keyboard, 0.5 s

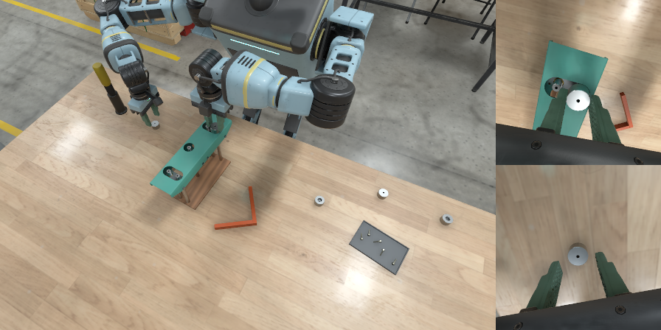R -380 849 766, 1 100 0, -39 0 -92, 46. L -116 704 605, -2 100 -3, 89 0 -46, 30. Base. Camera 901, -2 84 54, 100 2 0

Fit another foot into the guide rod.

L> f4 x15
